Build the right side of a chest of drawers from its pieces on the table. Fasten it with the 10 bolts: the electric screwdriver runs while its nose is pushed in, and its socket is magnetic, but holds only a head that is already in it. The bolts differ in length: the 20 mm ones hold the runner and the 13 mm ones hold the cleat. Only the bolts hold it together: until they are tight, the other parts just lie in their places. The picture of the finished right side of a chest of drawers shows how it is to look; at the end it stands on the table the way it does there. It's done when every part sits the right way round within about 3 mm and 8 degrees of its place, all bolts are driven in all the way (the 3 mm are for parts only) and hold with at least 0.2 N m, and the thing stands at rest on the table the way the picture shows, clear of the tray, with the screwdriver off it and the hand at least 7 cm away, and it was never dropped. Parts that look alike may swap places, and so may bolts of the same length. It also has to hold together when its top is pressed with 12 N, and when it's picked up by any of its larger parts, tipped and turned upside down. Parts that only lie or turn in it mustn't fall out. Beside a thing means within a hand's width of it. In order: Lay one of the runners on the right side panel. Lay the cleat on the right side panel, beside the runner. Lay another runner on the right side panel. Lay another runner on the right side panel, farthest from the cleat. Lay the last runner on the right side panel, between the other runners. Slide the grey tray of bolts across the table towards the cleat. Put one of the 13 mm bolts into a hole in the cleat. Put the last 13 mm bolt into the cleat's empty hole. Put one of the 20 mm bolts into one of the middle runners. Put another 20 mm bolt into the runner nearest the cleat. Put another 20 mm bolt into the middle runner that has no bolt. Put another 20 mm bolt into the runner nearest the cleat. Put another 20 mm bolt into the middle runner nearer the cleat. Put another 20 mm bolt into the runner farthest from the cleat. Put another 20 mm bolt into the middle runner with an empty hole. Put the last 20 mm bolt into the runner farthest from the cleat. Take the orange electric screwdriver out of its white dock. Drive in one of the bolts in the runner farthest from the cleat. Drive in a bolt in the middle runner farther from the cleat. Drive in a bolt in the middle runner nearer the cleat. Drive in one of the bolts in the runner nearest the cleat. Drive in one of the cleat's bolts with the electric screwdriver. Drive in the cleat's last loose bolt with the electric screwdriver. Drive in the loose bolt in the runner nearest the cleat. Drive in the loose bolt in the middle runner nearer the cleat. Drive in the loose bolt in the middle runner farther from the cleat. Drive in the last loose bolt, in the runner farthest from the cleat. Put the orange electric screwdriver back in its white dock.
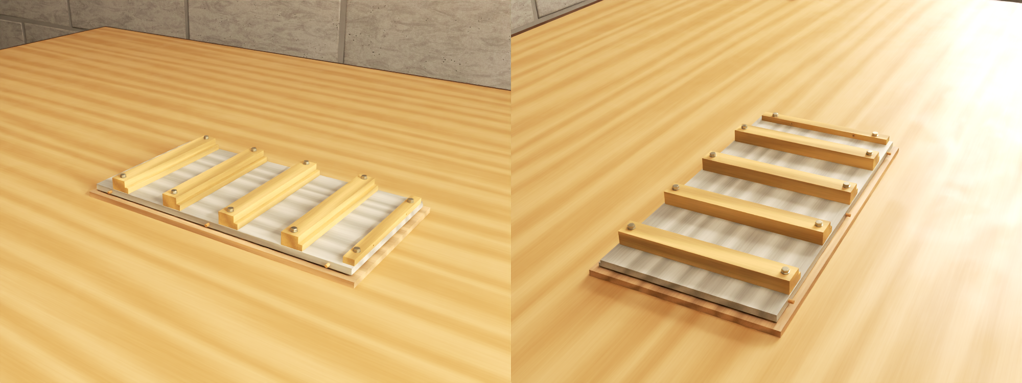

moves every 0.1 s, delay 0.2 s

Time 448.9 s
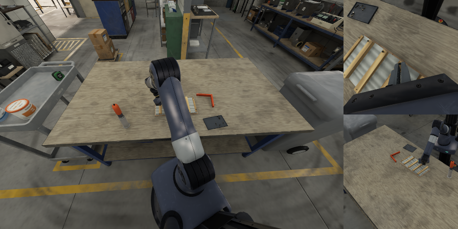C553 R497665381547583469442503419006e496563339

hold
hold
hold
R501501499
R501503499
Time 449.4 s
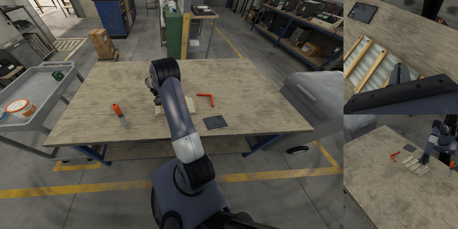C553 R497665381547583469442503419006e496563339

R501504500
hold
R501500499500500500515
R501499499501500500508
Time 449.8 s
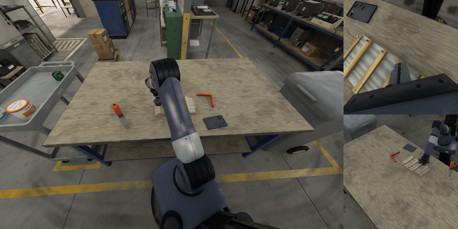C553 R497667381547583469442503419006e495563339

hold
R500499500500500500500
hold
R501498499
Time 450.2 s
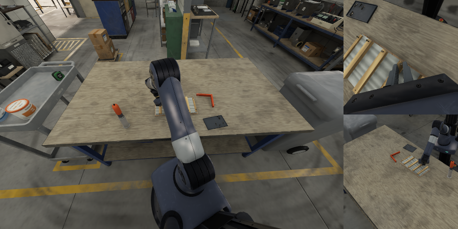C553 R497667381547583470442503419014e495563339

R501496499
R501494499
R500489499
R500482499
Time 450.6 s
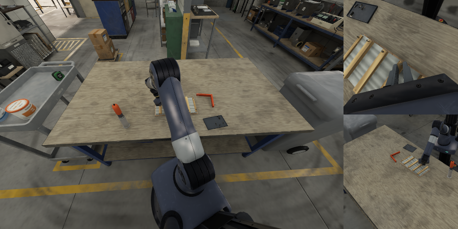C553 R497666381547583469442503419014e495563339

R508480499497497502500
R523483497492492504500
R534489495488487506500
R537494494485484509500
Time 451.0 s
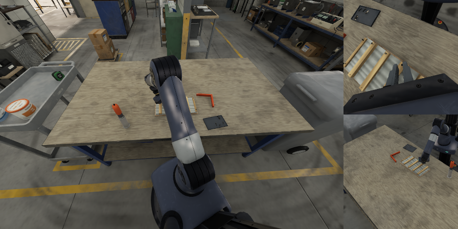C553 R498660381546583469443501418014e497560337

R536497494483483511500
R532497493483483511500
R531497492483482512503
R531498493483482513500
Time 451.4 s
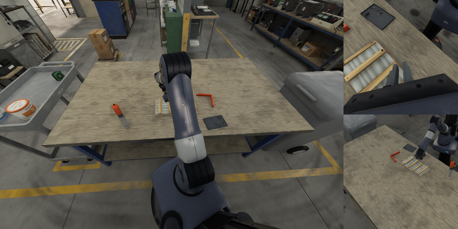C553 R512657379544581461464477410014e505557337

R529499494483483514500
R528501494484483515495
R527501494485483516500
R526500493485483516500
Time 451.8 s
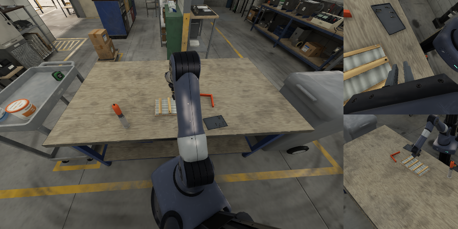C553 R525656376540578451495449414017e513557339

R526500493485484517500
R525501494486484518500
R525501494487484519500
R524501494487485520500
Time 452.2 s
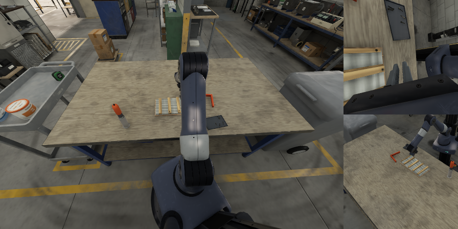C553 R534654373533575442528434430012e517557341

R524501495488485520500
R525503496489485521500
R526503496489485521500
R526504496490486522500
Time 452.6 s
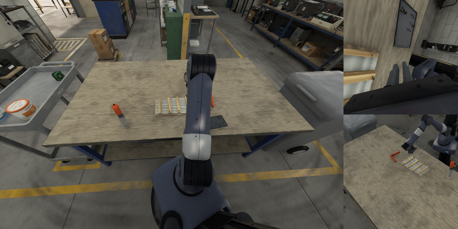C553 R545655371524572435561437453012e525559344

R527504495491486522503
R529505494492487522500
R530505494493487522496
R531505493494487523500
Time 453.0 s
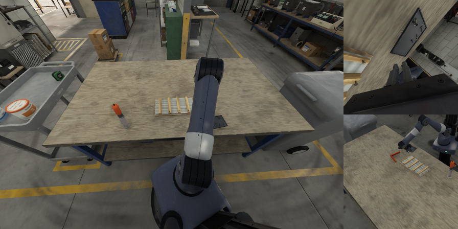C553 R556657369515569429587457477015e534564346

R530506493495488522495
R531509493495490520500
R525512493497493514500
R513515494
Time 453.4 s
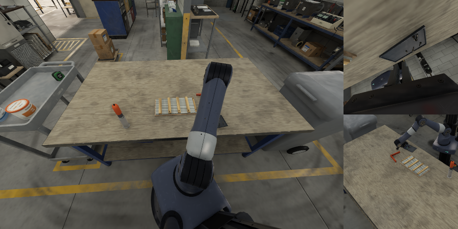C553 R569659367506566425599488497010e544570347

R503512496
R500505497
hold
hold
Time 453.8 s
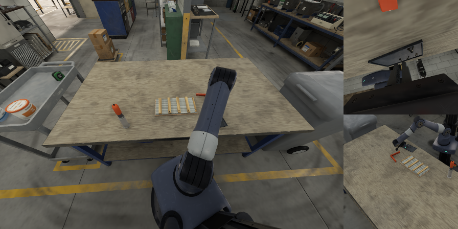C553 R576665364502564423600500503010e550575348

hold
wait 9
R500500498
R500503493500499500500
R500505487500498500500
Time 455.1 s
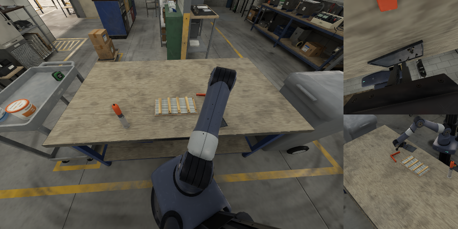C553 R576665364503564423600500503010e550575348

R500506485500498500500
R500506486500498500500
R499506489
R499506493
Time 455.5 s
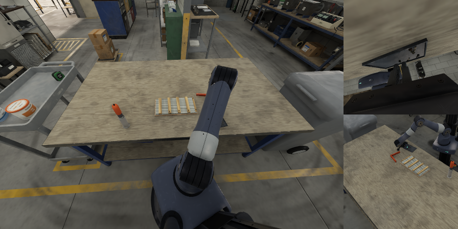C553 R576668359504564423600500506010e550573347

R500505496
R500503498
R500502500
R499501500500500500491
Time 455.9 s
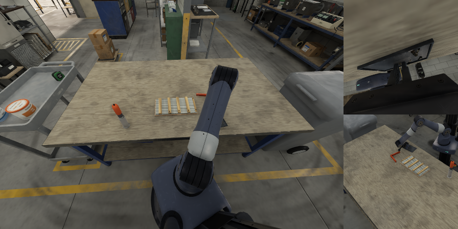C553 R576670357505564423600500506010e550573347

hold
hold
hold
R500500499
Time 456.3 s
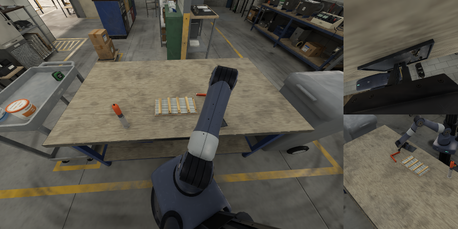C553 R576670357505564423600500506010e550573347

hold
hold
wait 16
R500496500
R499488500
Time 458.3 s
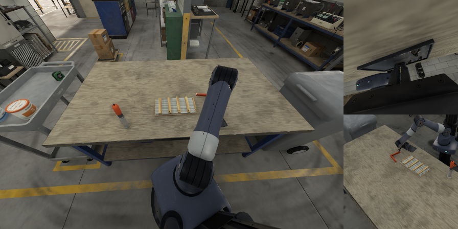C553 R576670357505564423600500506006e550573347

R493482506504499503500
R484483518509497509500
R479485528514495514500
R477487532517495517500
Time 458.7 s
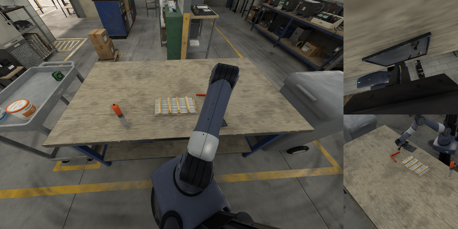C553 R574665359504567426600503508006e549569345

R477489531519495517500
R476489529521494516500
R476489527522494515500
R478490525523495514500
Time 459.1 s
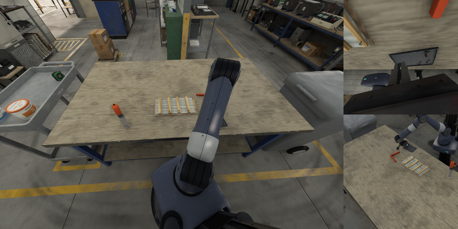C553 R564660373491583446595523519006e546562341

R479492524524495513500
R479493525524495512500
R479494527525496510500
R478494528526497508500
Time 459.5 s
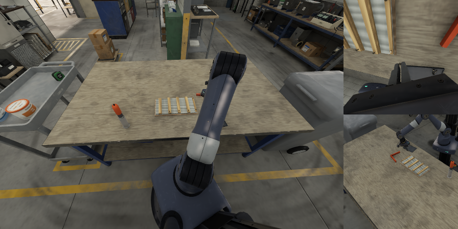C553 R554656384476594476587532537006e543554334

R476495529526497507500
R474497529526498505500
R471499531526500502500
R471500533524502500500
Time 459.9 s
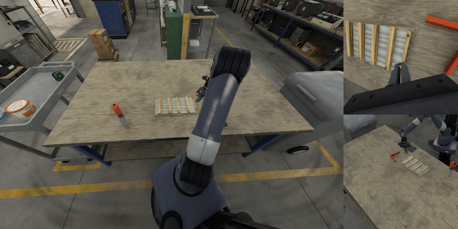C553 R544654397466593510581524553006e541548329

R471503534521503499500
R474507532516503499500
R481511524510502499500
R490513511
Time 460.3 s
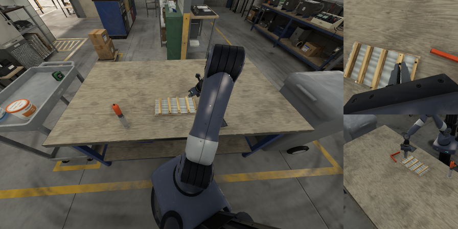C553 R532655412467585541583505556006e536546328

R497510502
R499505499
hold
R500500499
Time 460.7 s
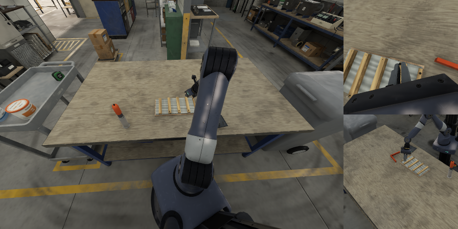C553 R528660416468583546584501555006e534549333

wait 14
R500501500501500499500
R501502500501500498500
R501503500
R501503500
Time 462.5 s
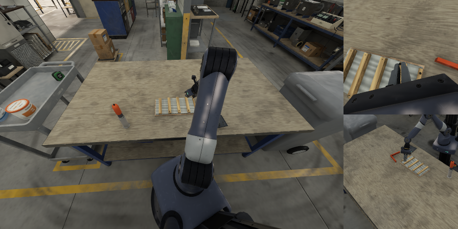C553 R528660416469583547584501555006e534550333

R500502500
R500501499
R500501499
R500501499
